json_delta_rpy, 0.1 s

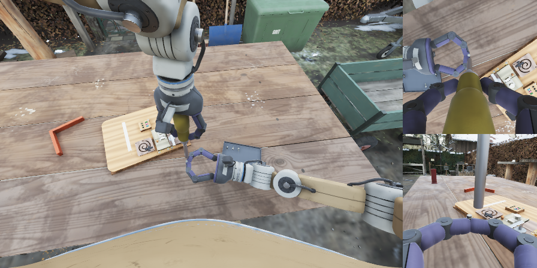R 307 49 100, 20 98 0, 98 -20 0, 0, tips 0 -6 129, 0 5 130. L 314 43 250, -3 2 -100, 20 98 1, 22, tips 0 19 145, 0 -19 146. Base. Head 0 57. Camera 91 -1 597, 54 0 -84, 0 -100 0

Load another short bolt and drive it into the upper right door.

{"left": {"position": {"x": -0.9, "y": 0.1, "z": -1.0}, "rotation": {"roll": 0.1, "pitch": 0.0, "yaw": 1.0}, "grip": 0.05}}
